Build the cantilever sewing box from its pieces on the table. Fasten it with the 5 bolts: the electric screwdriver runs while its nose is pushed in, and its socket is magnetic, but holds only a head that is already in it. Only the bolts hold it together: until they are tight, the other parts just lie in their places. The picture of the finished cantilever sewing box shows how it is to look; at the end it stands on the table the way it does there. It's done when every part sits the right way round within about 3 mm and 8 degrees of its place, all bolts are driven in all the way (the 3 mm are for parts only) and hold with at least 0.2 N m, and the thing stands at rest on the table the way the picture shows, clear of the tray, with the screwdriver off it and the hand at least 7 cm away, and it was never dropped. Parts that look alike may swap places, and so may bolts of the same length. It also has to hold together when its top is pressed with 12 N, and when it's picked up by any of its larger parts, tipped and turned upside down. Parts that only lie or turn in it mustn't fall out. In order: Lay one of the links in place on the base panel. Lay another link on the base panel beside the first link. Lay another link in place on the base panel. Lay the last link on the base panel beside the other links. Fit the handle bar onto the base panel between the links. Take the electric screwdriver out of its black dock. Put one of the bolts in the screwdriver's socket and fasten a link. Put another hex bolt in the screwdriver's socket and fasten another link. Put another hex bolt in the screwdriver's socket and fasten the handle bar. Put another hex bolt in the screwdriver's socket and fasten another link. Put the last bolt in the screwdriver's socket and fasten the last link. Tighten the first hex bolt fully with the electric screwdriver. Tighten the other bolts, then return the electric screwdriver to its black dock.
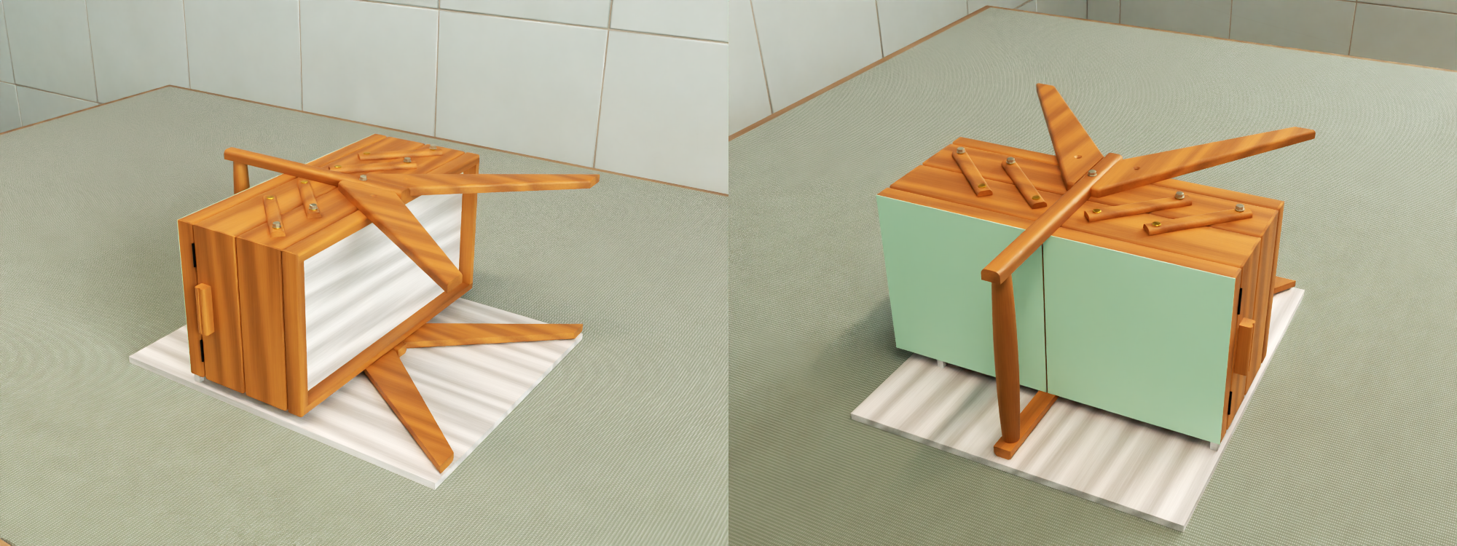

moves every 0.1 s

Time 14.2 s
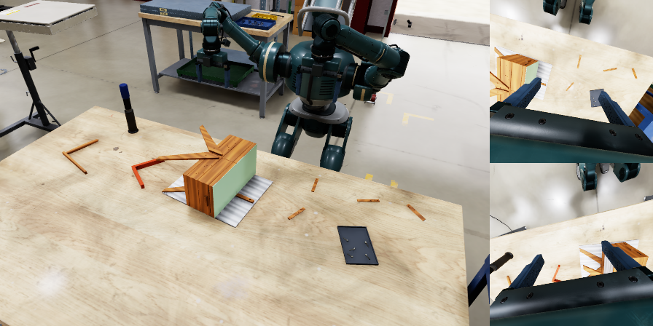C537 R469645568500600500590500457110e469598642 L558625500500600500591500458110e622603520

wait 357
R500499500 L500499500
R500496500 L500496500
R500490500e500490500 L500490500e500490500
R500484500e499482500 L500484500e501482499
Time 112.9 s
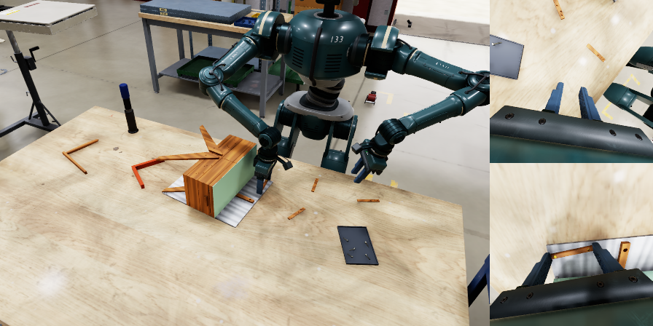C537 R519711491495600502459500409078e471627536 L595686472473595516498483598030e678609486

R500477500
R500464501
R501455501e491474499
R501453499
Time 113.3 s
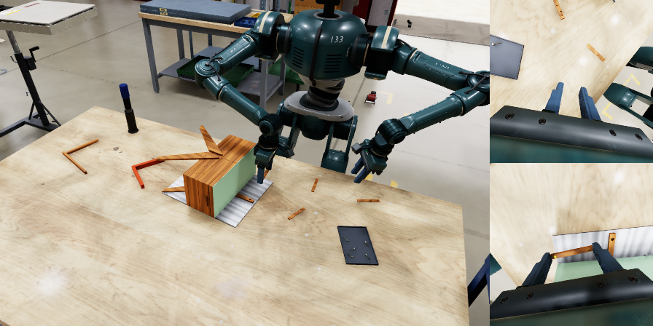C537 R520696491495600501459499409078e467619536 L595686472473595516498483598030e678609486

R501454498
R501453499
R500452500
R500451500
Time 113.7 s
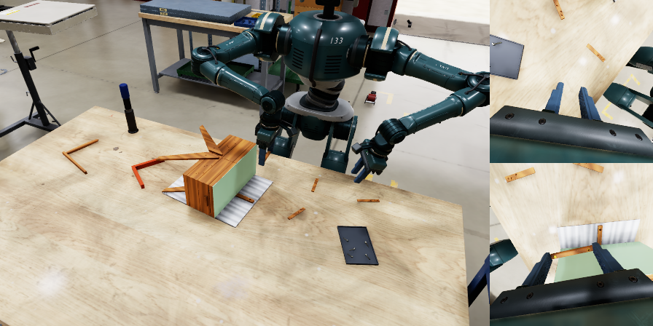C537 R520675491495600501459499409078e465608536 L595686472473595516498483598030e678609486

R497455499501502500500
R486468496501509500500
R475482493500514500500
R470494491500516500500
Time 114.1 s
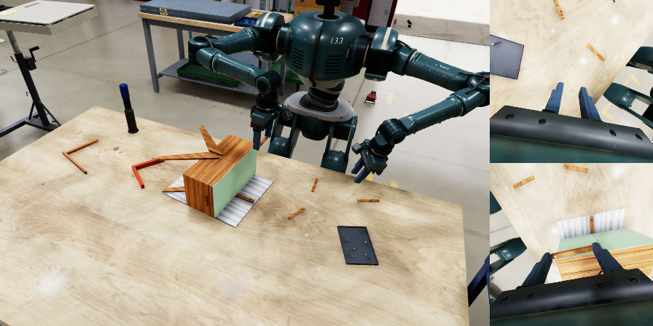C537 R514660489496600503449500414078e463601539 L595686472473595516498483598030e678609486

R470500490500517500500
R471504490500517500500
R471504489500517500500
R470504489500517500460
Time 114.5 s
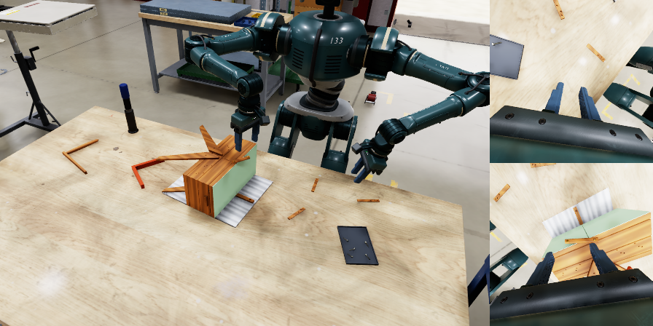C537 R501661484497600504428501431068e459602543 L595686472473595516498483598030e678609486

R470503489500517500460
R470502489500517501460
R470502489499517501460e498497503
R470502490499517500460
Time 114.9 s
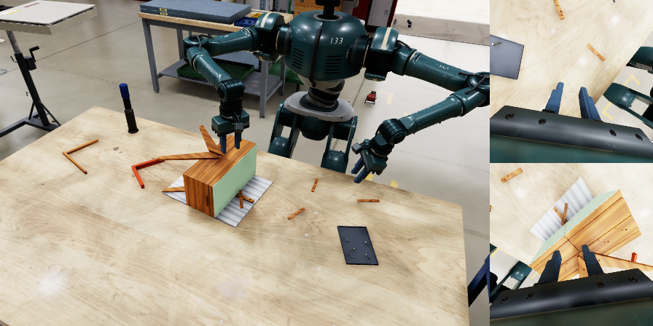C537 R489662480498600505414501449040e458602545 L595686472473595516498483598030e678610486

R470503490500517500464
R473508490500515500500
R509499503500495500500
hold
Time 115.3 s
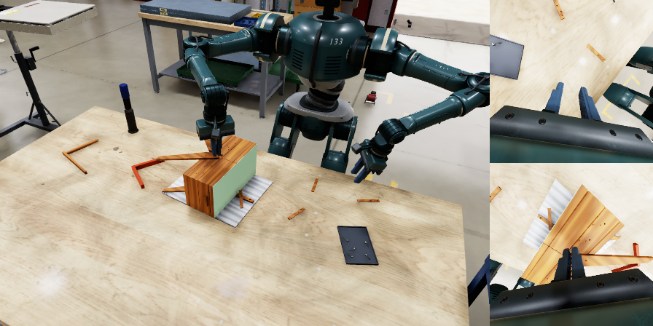C537 R481664477499600505407501464000e458603545 L595686472473595516498483598030e678610486

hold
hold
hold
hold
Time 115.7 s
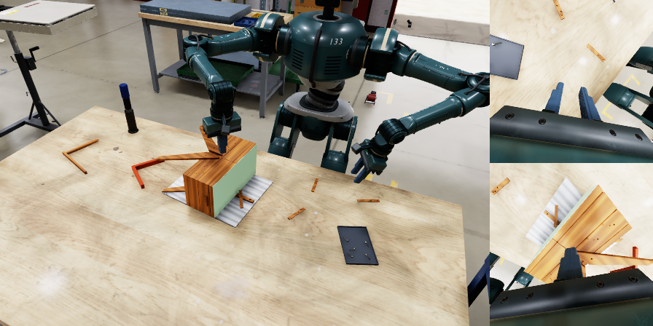C537 R483663478499600505408501460000e458603545 L595686472473595516498483598030e678610486

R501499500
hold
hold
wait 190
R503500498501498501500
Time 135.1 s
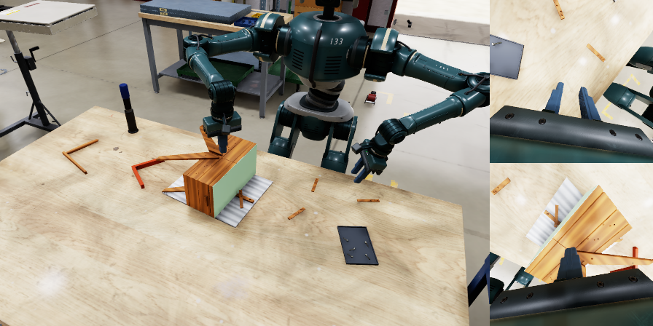C537 R483662478498600505408501460000e458602545 L595686472473595516498483598030e678610486

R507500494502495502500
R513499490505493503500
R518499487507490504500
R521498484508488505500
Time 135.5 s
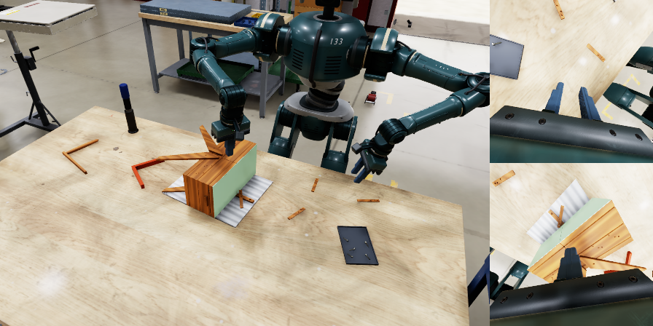C537 R490662473492599513414500448000e465602537 L595686472473595516498483598030e678610486

R521497483508487506500
R520503484508487506500
R519514486508488505500
R513527490505492504500
